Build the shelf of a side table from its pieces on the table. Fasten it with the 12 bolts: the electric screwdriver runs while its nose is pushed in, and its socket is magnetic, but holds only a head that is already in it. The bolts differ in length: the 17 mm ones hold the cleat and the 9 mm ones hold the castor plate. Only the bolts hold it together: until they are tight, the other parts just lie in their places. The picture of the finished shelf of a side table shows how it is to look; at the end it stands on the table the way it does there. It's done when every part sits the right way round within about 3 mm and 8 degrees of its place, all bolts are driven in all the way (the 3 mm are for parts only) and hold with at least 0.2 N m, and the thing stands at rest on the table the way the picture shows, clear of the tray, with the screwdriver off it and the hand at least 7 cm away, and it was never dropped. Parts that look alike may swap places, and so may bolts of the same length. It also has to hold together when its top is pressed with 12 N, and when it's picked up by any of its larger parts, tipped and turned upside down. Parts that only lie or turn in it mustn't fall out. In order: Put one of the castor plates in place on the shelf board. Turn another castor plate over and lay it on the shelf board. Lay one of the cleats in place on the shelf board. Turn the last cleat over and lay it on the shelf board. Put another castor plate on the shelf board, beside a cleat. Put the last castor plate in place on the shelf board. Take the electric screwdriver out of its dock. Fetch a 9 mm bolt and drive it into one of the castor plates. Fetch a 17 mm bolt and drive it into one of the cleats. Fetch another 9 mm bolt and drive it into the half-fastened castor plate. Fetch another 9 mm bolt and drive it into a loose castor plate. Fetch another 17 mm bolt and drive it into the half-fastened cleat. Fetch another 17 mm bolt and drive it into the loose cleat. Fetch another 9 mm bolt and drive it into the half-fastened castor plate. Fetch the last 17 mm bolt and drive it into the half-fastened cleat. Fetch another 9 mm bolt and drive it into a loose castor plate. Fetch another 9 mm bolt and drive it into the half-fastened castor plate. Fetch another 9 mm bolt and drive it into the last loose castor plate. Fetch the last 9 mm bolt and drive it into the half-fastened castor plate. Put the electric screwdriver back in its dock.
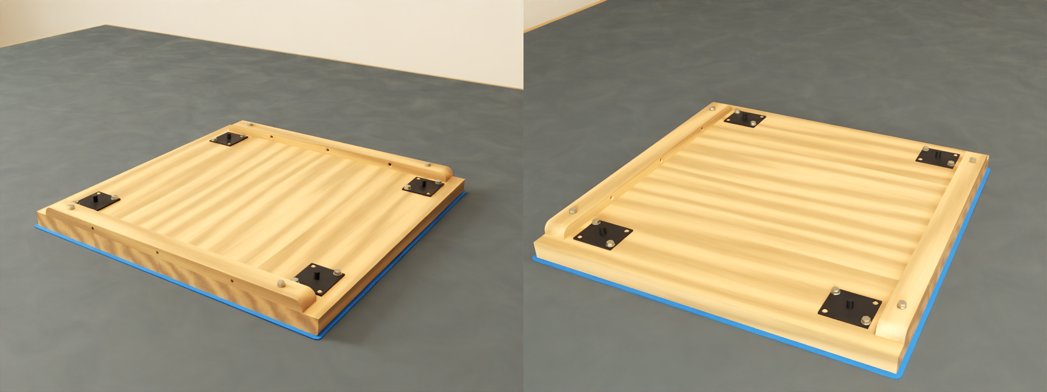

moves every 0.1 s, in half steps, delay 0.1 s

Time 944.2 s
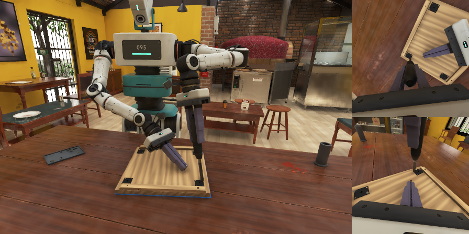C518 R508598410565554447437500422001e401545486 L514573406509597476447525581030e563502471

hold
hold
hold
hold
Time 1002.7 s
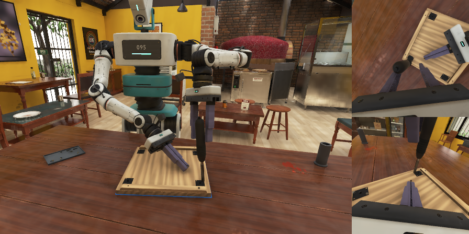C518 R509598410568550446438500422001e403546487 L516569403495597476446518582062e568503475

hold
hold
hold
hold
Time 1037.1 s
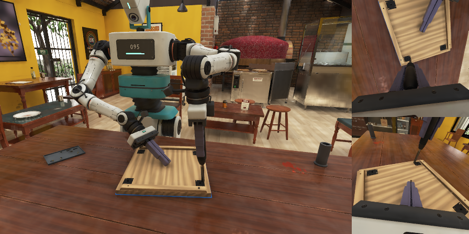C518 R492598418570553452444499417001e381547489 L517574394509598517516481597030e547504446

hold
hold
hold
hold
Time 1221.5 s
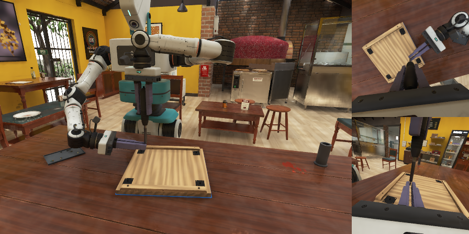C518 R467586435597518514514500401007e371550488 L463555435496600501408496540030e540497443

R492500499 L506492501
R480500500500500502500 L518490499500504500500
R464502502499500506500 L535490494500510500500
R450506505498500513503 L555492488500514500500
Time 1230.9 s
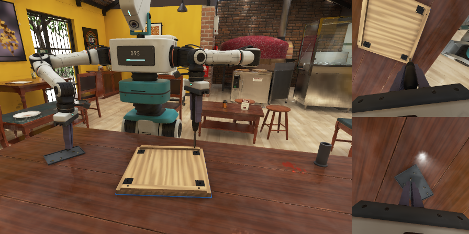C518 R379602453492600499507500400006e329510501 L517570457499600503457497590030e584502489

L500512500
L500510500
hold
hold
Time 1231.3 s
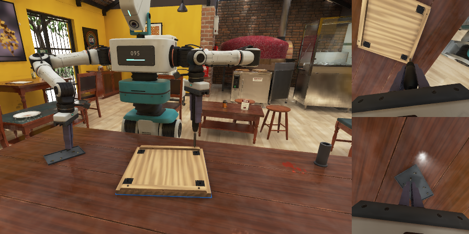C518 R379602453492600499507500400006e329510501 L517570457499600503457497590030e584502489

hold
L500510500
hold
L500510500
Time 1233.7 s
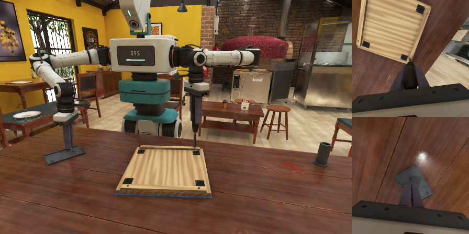C518 R379602453492600499507500400006e329510501 L517571457499600503457497590030e584502489

hold
hold
hold
hold
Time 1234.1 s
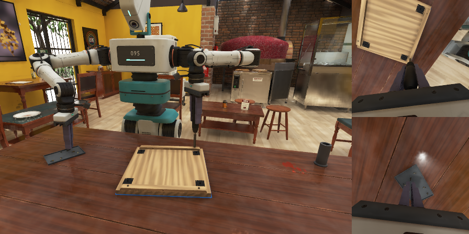C518 R379602453492600500507500400006e329510501 L517571457499600503457497590030e584502489

hold
hold
hold
hold
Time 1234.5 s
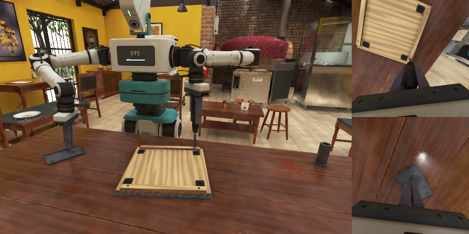C518 R379602453492600500507500400006e329510501 L517571457499600503457497590030e584502489

hold
hold
hold
hold
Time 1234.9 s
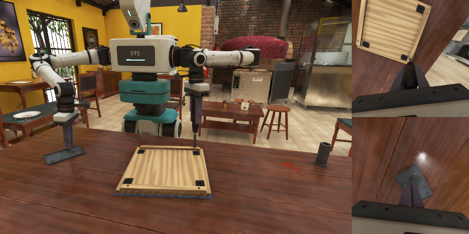C518 R379602453492600500507500400006e329510501 L517572457499600503457497590030e584502489

hold
hold
hold
R500504500
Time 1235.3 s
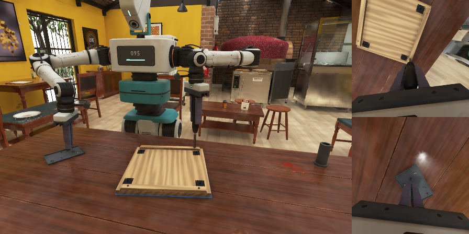C518 R379602453492600500507500400006e329510501 L517572457499600503457497590030e584502489

R500510500500498500500 L500508500
R502514500500496500500 L502508500
R502516500500496500500
R502516500
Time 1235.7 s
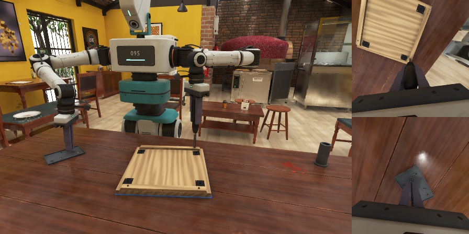C518 R379604453492600499508500400006e330511501 L517572457499600503457497590030e584502489

R500514500500498500500
R500512500
R500512500
R500508500
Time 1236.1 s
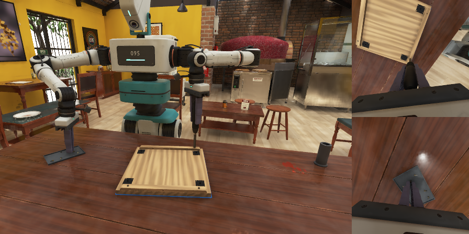C518 R379607453492600499510500400006e330513501 L517572457499600503457497590030e584502489

R500504500500500500494 L500506498
hold
hold
hold
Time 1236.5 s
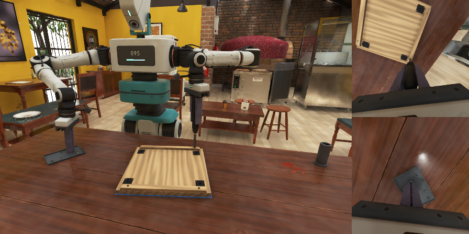C518 R379608453492600499510500400002e330513501 L517572457499600503457497590030e584502489

hold
L500508500
hold
hold
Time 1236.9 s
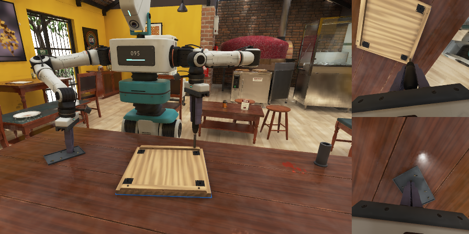C518 R379608453492600499510500400001e330513501 L517572457499600503457497590030e584502489

hold
L500508500
L500510500
hold
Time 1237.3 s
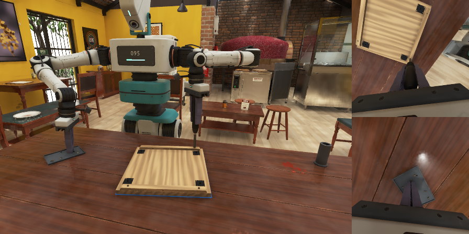C518 R379608453492600499510500400001e330513501 L517572457499600503457497590030e584502489

hold
hold
hold
hold
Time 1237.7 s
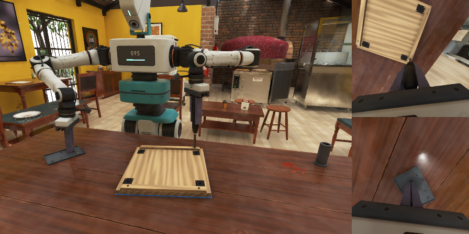C518 R379608453492600499510500400001e330513501 L517572457499600503457497590030e584502489

hold
hold
L500510498
hold
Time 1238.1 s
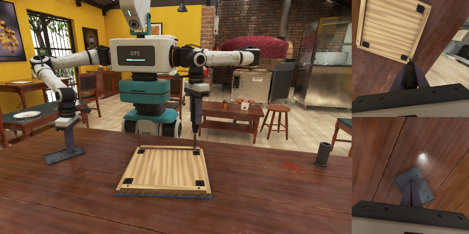C518 R379608453492600499510500400001e330513501 L517572457499600503457497590030e584502489

hold
L500510500
hold
hold
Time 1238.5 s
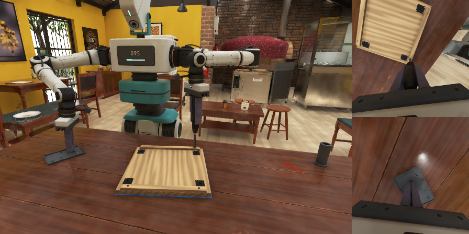C518 R379608453492600499510500400001e330513501 L517572457499600503457497590030e584502489

hold
hold
hold
hold
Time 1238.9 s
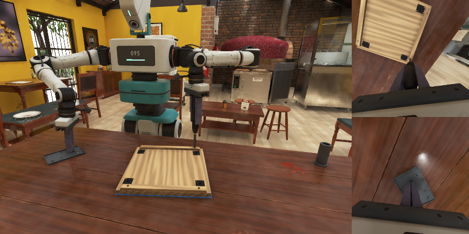C518 R379608453492600499510500400001e330513501 L517572457499600503457497590030e584502489

hold
hold
hold
hold
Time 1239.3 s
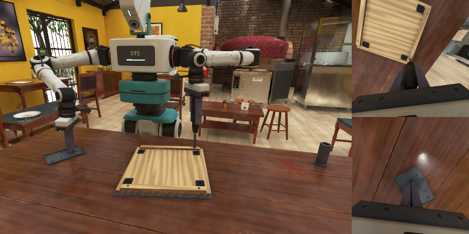C518 R379608453492600499510500400001e330513501 L517572457499600503457497590030e584502489

hold
hold
hold
hold
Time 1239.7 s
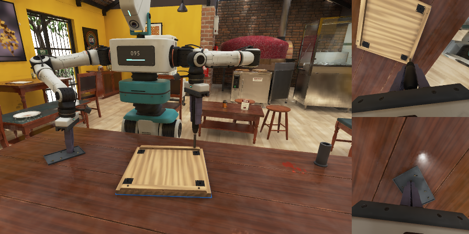C518 R379608453492600499510500400001e330513501 L517572457499600503457497590030e584502489

hold
hold
hold
hold
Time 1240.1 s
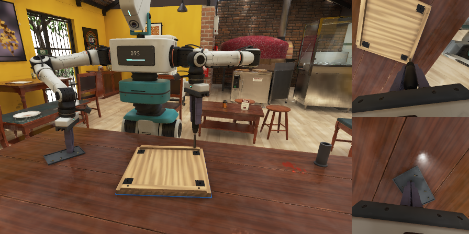C518 R379608453492600499510500400001e330513501 L517572457499600503457497590030e584502489

hold
hold
hold
hold
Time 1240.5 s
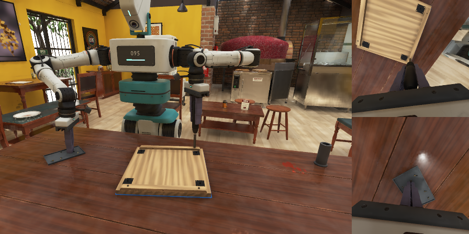C518 R379608453492600499510500400001e330513501 L517572457499600503457497590030e584502489

hold
hold
hold
hold
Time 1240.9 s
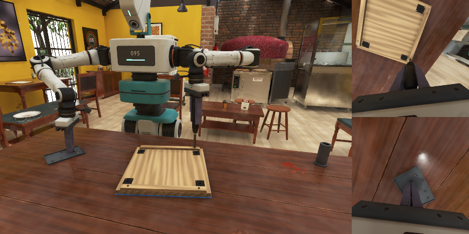C518 R379608453492600499510500400001e330513501 L517572457499600503457497590030e584502489

hold
hold
hold
hold
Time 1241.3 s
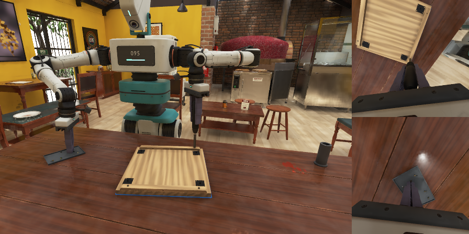C518 R379608453492600499510500400001e330513501 L517572457499600503457497590030e584502489

hold
hold
hold
hold
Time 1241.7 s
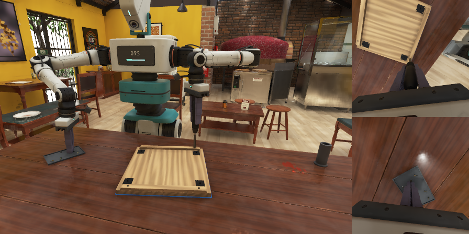C518 R379608453492600499510500400001e330513501 L517572457499600503457497590030e584502489

hold
hold
hold
hold
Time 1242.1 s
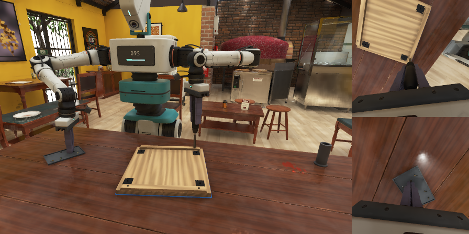C518 R379608453492600499510500400001e330513501 L517572457499600503457497590030e584502489

hold
hold
hold
hold
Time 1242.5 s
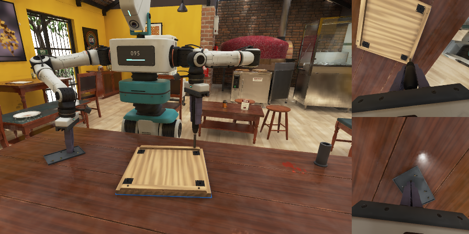C518 R379608453492600499510500400001e330513501 L517572457499600503457497590030e584502489

hold
hold
R500500500 L500506500
R500492502 L500500500
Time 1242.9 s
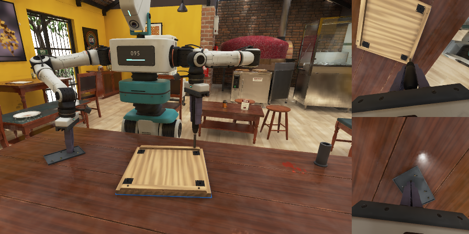C518 R379608453492600499510500400001e330513501 L517572457499600503457497590030e584502489

R508482499502500498500 L498488498
R520476496501500492500 L495476493
R539476491503500481500 L484466480
R558478485503500473500e503496493 L476460466
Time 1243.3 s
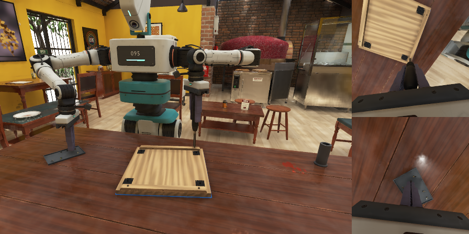C518 R382603453497600500510500400001e330512501 L517568456499600503457497590030e583502488

R582484479506498464500 L464464449e470492436
R601486474506498456500 L452468436
R611488472505500450500 L446472428e451488421
R611488474505498448500e518548489 L448474426
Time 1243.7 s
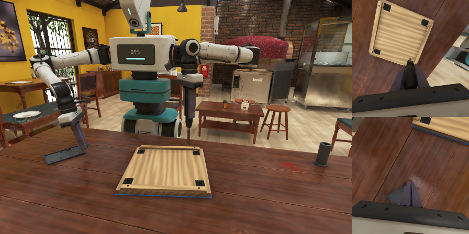C518 R402598448525597505511502401001e332512498 L508561444499600504457496590030e577501474

R611486474505498448500 L446474435e448488438
R610488478505500450500e528560485 L438472450
R607484475503500451500 L430472472e444480447
R606486479505500448500 L420476496
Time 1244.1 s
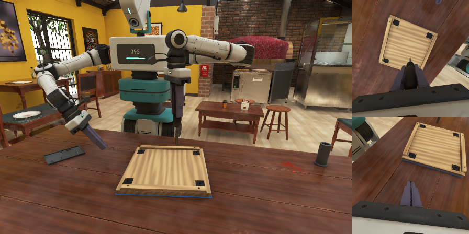C518 R426594442560580509513502401001e339522494 L495555431499600504457496590030e564500458

R608478477505500448500 L412470510
R610480480505500450500 L411474522498500502500
R604482479504500455500 L417478523
R596484479503500461500 L430486517
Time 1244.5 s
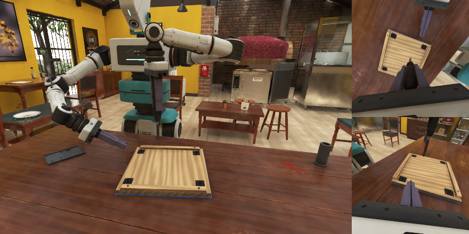C518 R449588437585550513515501401001e350537491 L475549434498600503457497590030e549496447

R581488485501500471500 L447496512
R562492493501502482500 L465506510e472494489
R542496498500502490500 L483512507
R524500500 L492514503
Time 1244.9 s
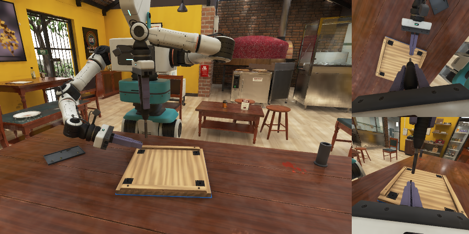C518 R464585434594532514515500401001e365546488 L465549436498600503457497590030e539494442

R512504500 L498510500
hold
hold
hold
hold
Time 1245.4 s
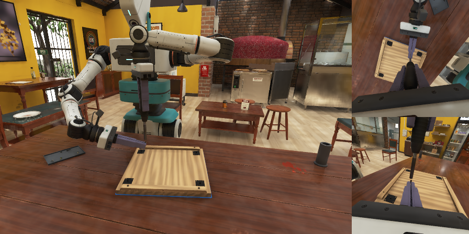C518 R467585434594532513514499401001e367547487 L464551436498600503457497590030e539495442

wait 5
L500506498
L501516496
L502516498
L500510500
L500504500
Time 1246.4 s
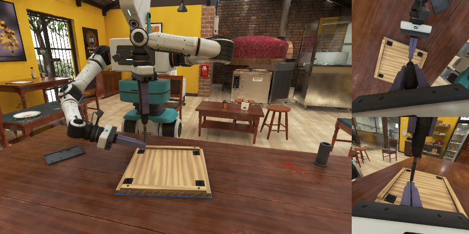C518 R467586434594532513514499401001e367547487 L465554436498600503457496590030e539496442

R500496500
hold
hold
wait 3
L498500498
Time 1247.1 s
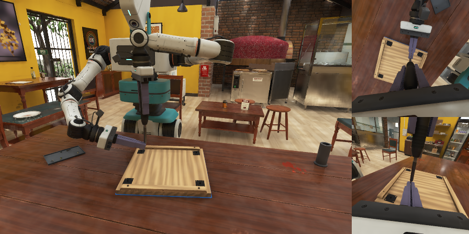C518 R467586434594532513514499401001e367547487 L464554436498600503457496590030e539496442

L498498498
L500498498
L504500499
L504502501
